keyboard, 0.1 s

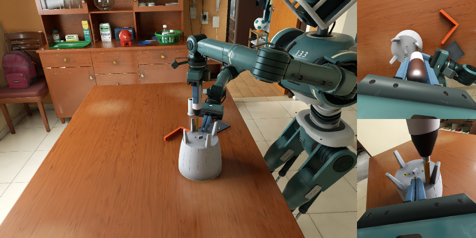R 91 561 935, -33 41 -85, -93 -1 36, 2. L 62 423 937, 1 100 0, 35 0 94, 36. Base. Camera 716, -1 48 88, 100 3 0

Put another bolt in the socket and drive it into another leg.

R> f1 x2 L> x36
